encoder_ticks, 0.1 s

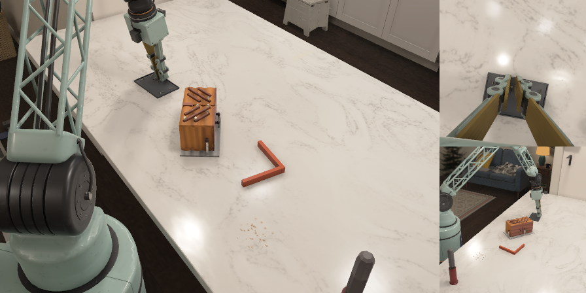R joints -12 43 103 -16 27 -125, 846 128 31, 17 -9 -98, -50 -87 -1, 12. Torso joints 11. Base. Camera -384 -426 822, 73 20 -65, 26 -97 0
1915,2535,3219,1862,2355,630,12,11,0,0,2048

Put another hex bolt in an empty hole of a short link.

1915,2536,3221,1860,2352,632,12,11,0,0,2048
